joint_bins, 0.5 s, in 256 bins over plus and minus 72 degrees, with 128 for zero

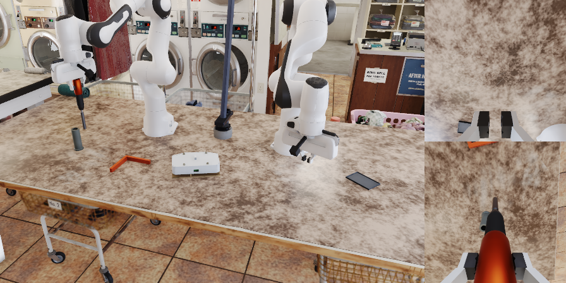R joints -9 -25 -14 139 -5 65 -95, 440 -528 361, 0 1 -100, 97 -24 0, 34. L joints 14 -4 -26 144 -2 40 -36, 509 458 202, 0 0 -100, -43 -90 0, 12. Camera 1658 477 808, -85 -28 -44, -31 95 0

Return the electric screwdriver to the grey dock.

115 126 115 130 122 127 127 2 128 128 128 128 128 128 128 37
